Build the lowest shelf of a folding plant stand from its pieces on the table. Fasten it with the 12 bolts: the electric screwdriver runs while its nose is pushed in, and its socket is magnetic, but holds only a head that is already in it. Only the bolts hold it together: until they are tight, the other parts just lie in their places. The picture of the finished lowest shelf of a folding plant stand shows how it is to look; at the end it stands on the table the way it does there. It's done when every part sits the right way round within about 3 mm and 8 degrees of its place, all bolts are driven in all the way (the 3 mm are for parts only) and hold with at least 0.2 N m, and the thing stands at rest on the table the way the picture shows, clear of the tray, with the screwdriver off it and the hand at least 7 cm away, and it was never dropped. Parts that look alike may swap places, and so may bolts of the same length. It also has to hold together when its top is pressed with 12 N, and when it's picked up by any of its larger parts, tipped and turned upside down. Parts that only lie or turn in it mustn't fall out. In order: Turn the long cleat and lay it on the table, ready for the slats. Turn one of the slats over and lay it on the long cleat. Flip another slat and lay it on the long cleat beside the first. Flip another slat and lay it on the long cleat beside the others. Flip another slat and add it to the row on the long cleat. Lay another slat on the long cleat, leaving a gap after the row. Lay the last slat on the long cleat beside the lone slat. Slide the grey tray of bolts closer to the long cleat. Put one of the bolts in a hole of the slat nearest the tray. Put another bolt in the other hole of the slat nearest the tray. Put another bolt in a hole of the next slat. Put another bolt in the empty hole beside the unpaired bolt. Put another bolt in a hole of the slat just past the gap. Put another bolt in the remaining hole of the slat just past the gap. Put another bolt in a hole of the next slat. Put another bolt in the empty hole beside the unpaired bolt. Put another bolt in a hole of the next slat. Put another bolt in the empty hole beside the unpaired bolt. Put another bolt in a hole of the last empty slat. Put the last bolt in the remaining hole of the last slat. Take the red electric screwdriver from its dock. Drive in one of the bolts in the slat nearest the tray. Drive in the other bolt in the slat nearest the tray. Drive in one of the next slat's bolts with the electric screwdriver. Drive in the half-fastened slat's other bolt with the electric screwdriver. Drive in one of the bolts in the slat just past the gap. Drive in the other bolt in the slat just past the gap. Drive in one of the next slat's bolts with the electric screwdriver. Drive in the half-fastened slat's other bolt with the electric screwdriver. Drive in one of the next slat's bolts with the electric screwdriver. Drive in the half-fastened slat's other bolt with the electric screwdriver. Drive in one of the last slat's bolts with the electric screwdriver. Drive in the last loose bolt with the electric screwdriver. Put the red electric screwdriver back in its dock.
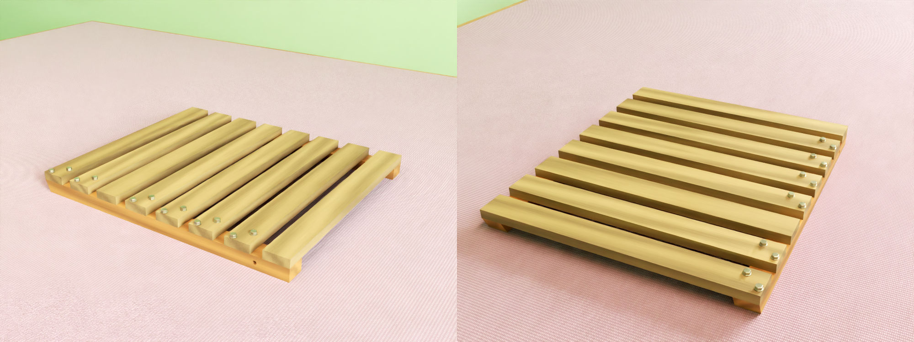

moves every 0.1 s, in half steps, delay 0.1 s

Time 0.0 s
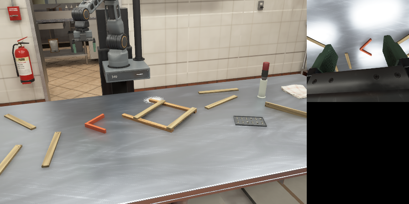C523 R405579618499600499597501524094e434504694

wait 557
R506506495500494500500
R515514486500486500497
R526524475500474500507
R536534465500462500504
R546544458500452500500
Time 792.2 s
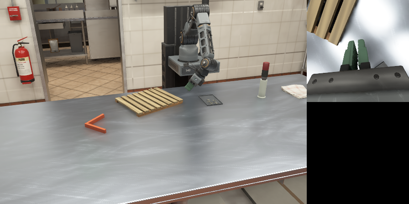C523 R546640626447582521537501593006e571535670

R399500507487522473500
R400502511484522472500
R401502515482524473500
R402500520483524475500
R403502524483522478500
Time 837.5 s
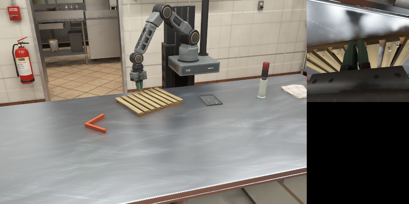C523 R476649651507599487582502557006e515534692

R500502500
R503502500
R502504499
R500504497
R502504499
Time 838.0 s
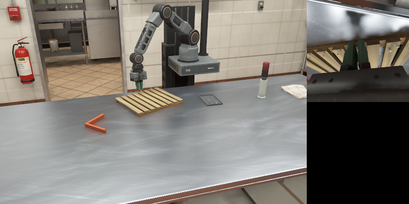C523 R476649651506599487582502557006e515534692

hold
R503504498
R502502496
R503502498
R503502498
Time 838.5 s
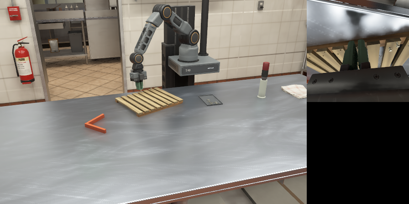C523 R477649651506599487582502557006e516535692

hold
R502502496502498499500
R500502497
R500502500499500498500
R500504500491502494500
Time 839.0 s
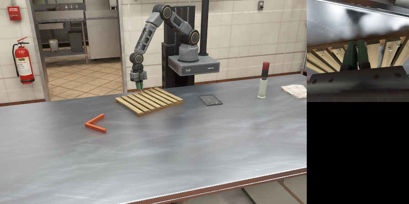C523 R477649650507599488582501558006e516535692

R500504500486500491500
R498506501484500489500
R498508504484500489500
R498508504484500489500
R500508503487500490500
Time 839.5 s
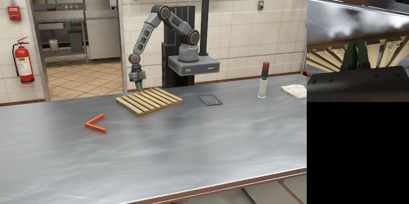C523 R477649651515596476582502557006e513536694

R498508501494500495500
hold
hold
hold
hold
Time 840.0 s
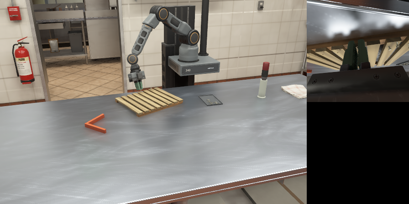C523 R476650651519593469582502557006e510537696

hold
R498506501
R498500501504500502500
R497494502509500506500
R498488501518500514500
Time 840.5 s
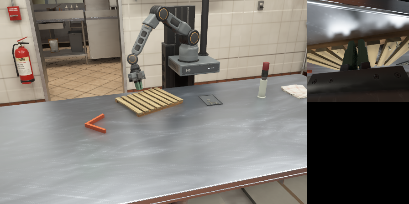C523 R476650651519593470582501557006e511537696

R500486497525500519500
R502490496524500515500
R499494498516500511500
R498496501508500507500
hold
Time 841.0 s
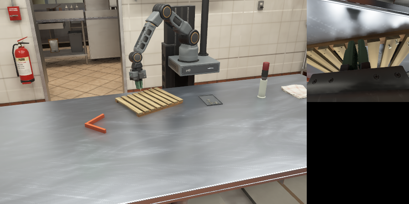C523 R476647651507599486582502557006e516534693

hold
hold
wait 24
R503502500
R503508500
R501510502
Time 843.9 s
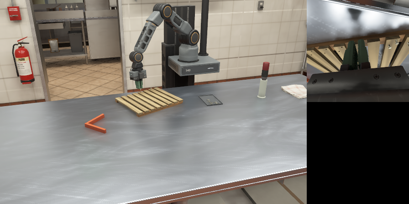C523 R476647651506599487582502557006e516533693

R500510500
R500508500
R497506500
hold
R501504502
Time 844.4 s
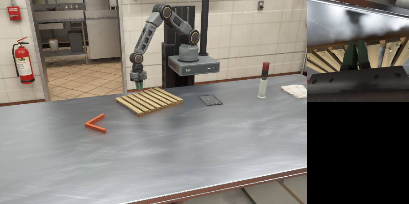C523 R476649651507599487582502557006e515535692

hold
R502502499
R500502497
R503502498502500499500
hold
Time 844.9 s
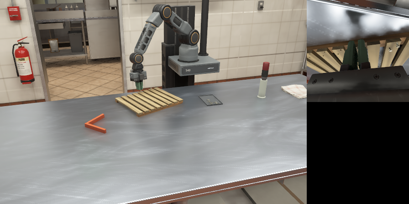C523 R476649651506599487582502557006e515535692

R502502496
hold
R503502498
hold
R500502497
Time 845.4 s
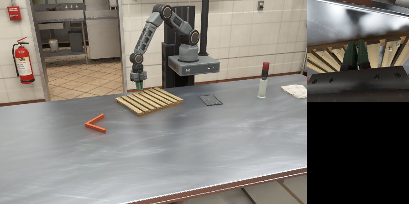C523 R477649650507599488582502557006e516535692

hold
R499504498
R500504500496500498500
R498506501491500494500
R497506502486500491500
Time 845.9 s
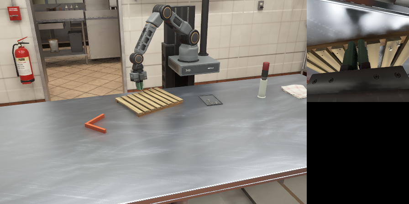C523 R477649650507599486582502557006e515535692

R497508502484500489500
R497510502484500489500
R498510504484500489500
R498510504488500491500
hold
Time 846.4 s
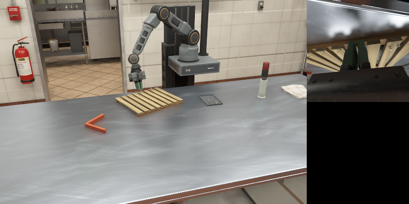C523 R477650650517594471582502557006e511536695

hold
hold
hold
hold
hold
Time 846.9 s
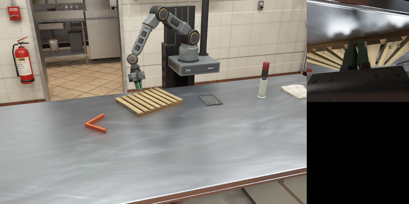C523 R476650650520593469582502557006e510537696

R498504504
R499496506505500504500
R501490504513500507500
R503486500522500516500
R502488499526500518500
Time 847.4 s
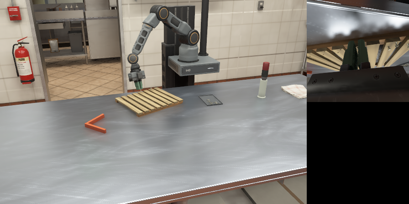C523 R476649651517595473582501557006e512536696

R499492498521500514500
R499496498513500510500
R500498500
hold
hold
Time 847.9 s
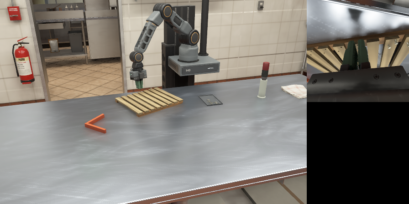C523 R476647651506599487582502557006e516533693

hold
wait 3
R500498500
R500486503502500499500
R501470504503498500500
R524470489508490507500
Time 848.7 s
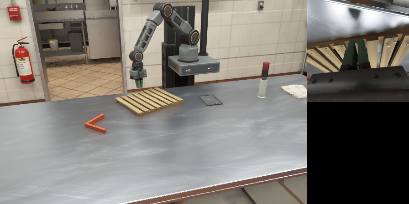C523 R476645651507599488582502557006e517533693

R554480469516480511500
R576488452521474517500
R587494449521470521500
R591496445521468521500
R593498447520470523500
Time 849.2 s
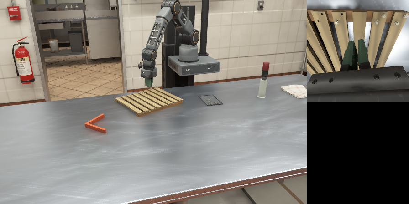C523 R494640641493600503567502574006e529528687

R593498454518470524500
R597498459517470525500
R598498463515470526500
R597498466515468526500
R598500470513468527500
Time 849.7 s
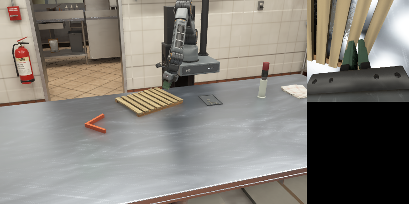C523 R520640629468594514543502590006e548528677

R599500477509468528500
R600504486508468530500
R602506492508468530500
R603508496506470531500
R605512502504470532500
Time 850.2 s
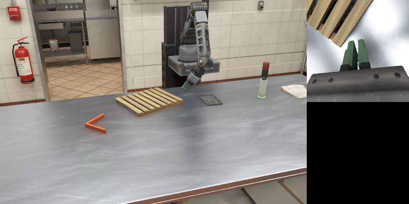C523 R547640625441580508514501599006e569532672

R605514505502468532500
R600516506500468530500
R592516508499470528500
R582518508498474524500
R560518507498482517500
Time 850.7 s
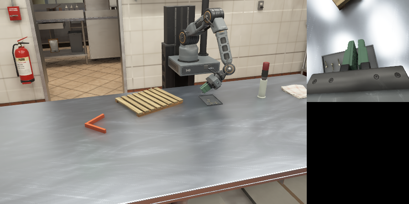C523 R574644627421560488486500599006e592541671

R534520504499490511500
R514520502
R506522501
R502520499500498500500
R502518499
